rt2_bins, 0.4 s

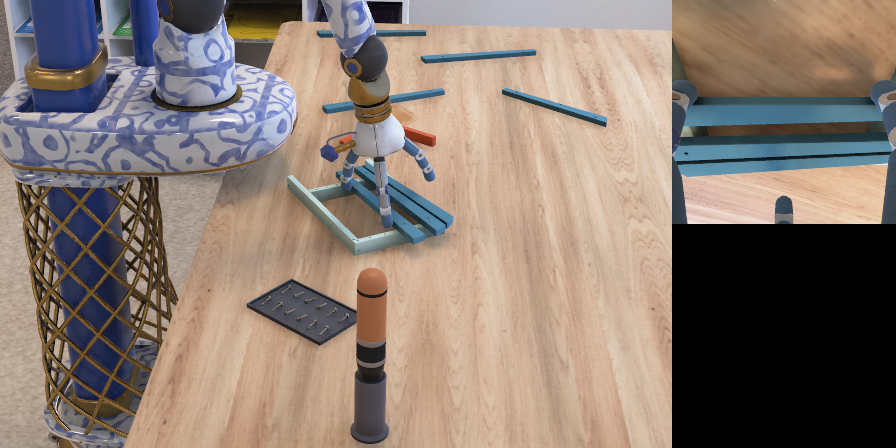R 401 -134 44, 16 10 -98, -3 100 9, 142, tips 0 -82 147, 71 41 147, -71 41 146. Base. Camera 443 -1808 903, -7 87 -48, 100 8 0

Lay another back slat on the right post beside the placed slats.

0 136 133 128 128 128 128 1 128 128 128 128 128 128 128 128 128 128 128 128
